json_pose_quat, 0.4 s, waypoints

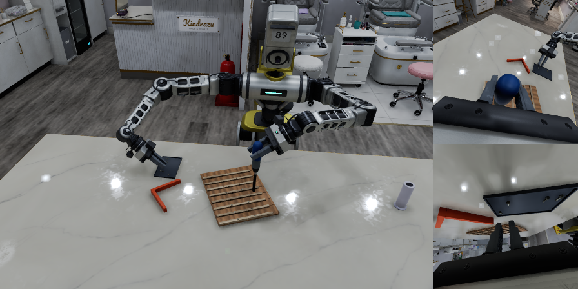R 396 -454 53, 5 75 -66, -99 -4 -11, 14. L 548 -66 265, 25 -81 -52, -96 -29 1, 34. Base. Camera 1492 -57 940, -82 -12 -57, -15 99 0
{"right": {"position": [0.396, -0.454, 0.053], "rotation": [0.323, -0.672, 0.614, 0.260], "gripper": 0.014}, "left": {"position": [0.548, -0.066, 0.265], "rotation": [0.292, 0.703, -0.518, 0.391], "gripper": 0.034}, "base": [0.000, 0.000, 0.000]}

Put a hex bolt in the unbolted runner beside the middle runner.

{"right": {"position": [0.386, -0.472, 0.034], "rotation": [0.301, -0.639, 0.642, 0.297]}, "left": {"position": [0.548, -0.066, 0.266], "gripper": 0.000}}
